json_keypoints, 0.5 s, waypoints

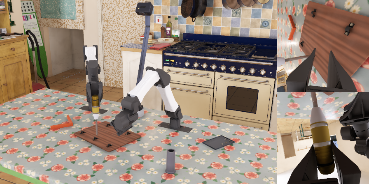R 418 -9 967, 68 56 -48, -64 77 0, 36. L 353 105 844, -23 -72 -65, 1 67 -75, 33. Camera 1764 1012 1600, -83 -47 -32, -49 87 -1
{"right": {"points": [336.2, -75.6, 1024.0, 435.6, -30.2, 967.0, 399.9, 13.2, 966.9]}, "left": {"points": [379.8, 191.7, 922.3, 352.9, 122.4, 824.4, 352.3, 87.1, 864.0]}}

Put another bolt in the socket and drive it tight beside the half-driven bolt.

{"right": {"points": [336.1, -77.0, 1014.3, 432.0, -27.7, 956.7, 402.6, 7.9, 956.8]}, "left": {"points": [410.1, 186.6, 925.7, 400.4, 125.0, 818.4, 360.9, 95.2, 857.7]}}
